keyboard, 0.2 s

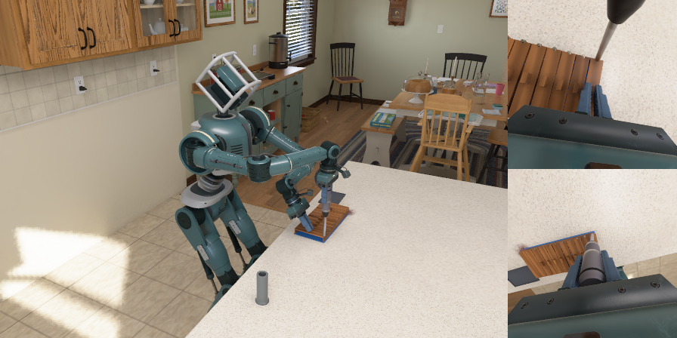R 288 781 1544, 0 100 0, -54 0 -84, 32. L 232 937 1580, 50 81 -31, -53 0 -85, 7. Base. Camera 985, 0 39 92, 100 0 0

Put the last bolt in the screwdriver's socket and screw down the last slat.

R> x32 L> x7
